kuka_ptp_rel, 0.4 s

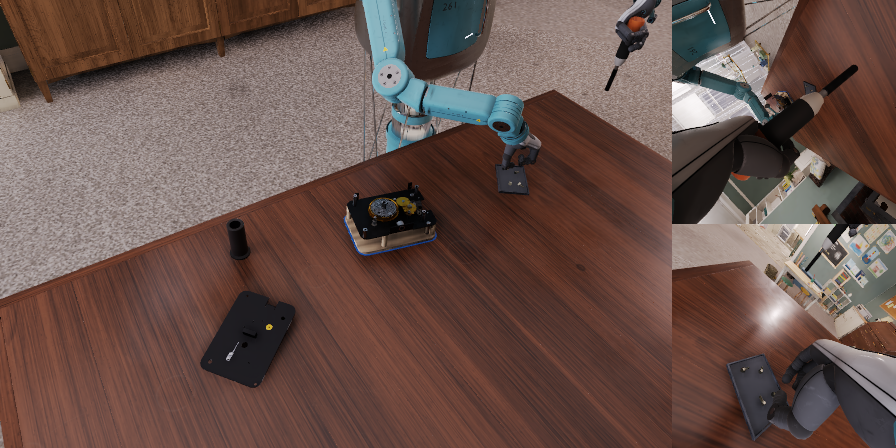R joints 51 22 -45 72 69 -71 -50, 535 -110 817, -1 -4 -100, 21 98 -4, 6, tips 18 32 106, 18 62 108, 6 43 74. L joints 47 71 -40 104 131 -44 -151, 540 258 1058, 88 -40 -26, 46 87 21, 0, tips 36 -64 103, 19 -34 74, 5 -34 72. Torso joints 309. Base. Camera 1168 -1084 1698, -58 38 -72, 54 84 0

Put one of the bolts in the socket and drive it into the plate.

R: PTP_REL {A1 -0.61, A2 -0.89, A3 -0.15, A4 -2.76, A5 -0.11, A6 1.56, A7 -2.24}
R: GRIP(5.8)
